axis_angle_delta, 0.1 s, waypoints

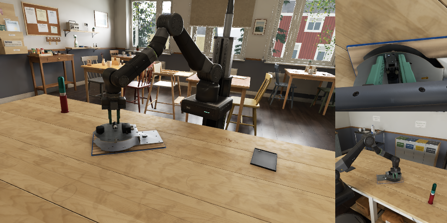R 646 -235 828, -1 -2 -100, -77 64 0, 25. Base. Camera 1284 478 1227, -79 -50 -34, -55 83 5

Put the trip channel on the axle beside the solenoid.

position: 0.0 0.0 1.5; rotation: -0.61 -0.79 0.04 0.1
base: 0.0 0.1 0.0
